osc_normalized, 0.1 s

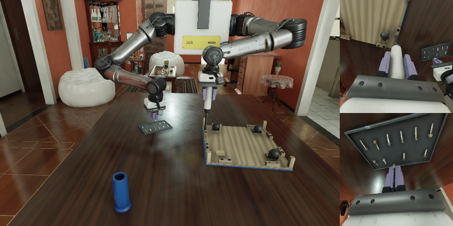R 339 -249 42, -20 -10 -97, 46 -89 0, 2. L 438 -1 186, -1 0 -100, 0 -100 0, 30. Base. Camera 1295 -159 466, -92 -1 -39, -1 100 1

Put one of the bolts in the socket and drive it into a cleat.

[0.000, 0.000, 0.000, 0.000, 0.000, 0.000, 0.99, 0.000, 0.000, 0.000, 0.000, 0.000, 0.000, 0.98, 0.000, 0.000, 0.000]
